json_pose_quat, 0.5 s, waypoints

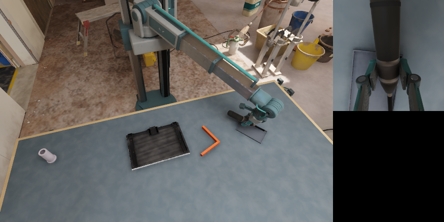R 727 392 42, -37 -5 -93, -70 67 24, 34. Base. Camera 1177 -178 909, -59 14 -79, 27 96 -3
{"arm": {"position": [0.727, 0.392, 0.042], "rotation": [0.180, 0.401, -0.897, -0.054], "gripper": 0.034}, "base": [0.000, 0.000, 0.000]}

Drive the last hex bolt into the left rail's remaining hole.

{"arm": {"position": [0.727, 0.395, 0.043], "rotation": [0.160, 0.407, -0.899, 0.003], "gripper": 0.000}, "base": [0.000, 0.001, 0.000]}
